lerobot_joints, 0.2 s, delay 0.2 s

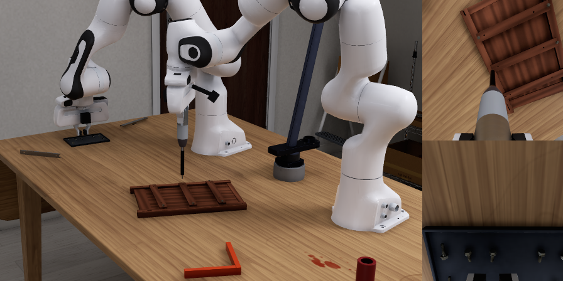R joints 0 32 -37 136 48 25 -164, 407 -693 34, 0 0 -100, -100 7 0, 11. L joints -17 19 76 127 -24 51 29, 352 -84 232, -1 1 -100, 71 71 0, 32. Camera 1359 1529 774, -54 -78 -31, -83 56 2
{"right_j1.pos": -0.5, "right_j2.pos": 32.3, "right_j3.pos": -36.6, "right_j4.pos": 135.9, "right_j5.pos": 48.4, "right_j6.pos": 25.0, "right_j7.pos": -164.0, "right_grip.pos": 14, "left_j1.pos": -16.9, "left_j2.pos": 18.9, "left_j3.pos": 75.7, "left_j4.pos": 127.4, "left_j5.pos": -24.2, "left_j6.pos": 51.0, "left_j7.pos": 28.7, "left_grip.pos": 40}

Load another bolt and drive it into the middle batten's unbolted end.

{"right_j1.pos": -2.5, "right_j2.pos": 34.2, "right_j3.pos": -34.1, "right_j4.pos": 134.8, "right_j5.pos": 50.4, "right_j6.pos": 23.9, "right_j7.pos": -165.7, "right_grip.pos": 14, "left_j1.pos": -16.1, "left_j2.pos": 20.5, "left_j3.pos": 74.6, "left_j4.pos": 127.7, "left_j5.pos": -26.3, "left_j6.pos": 50.3, "left_j7.pos": 30.0, "left_grip.pos": 0}
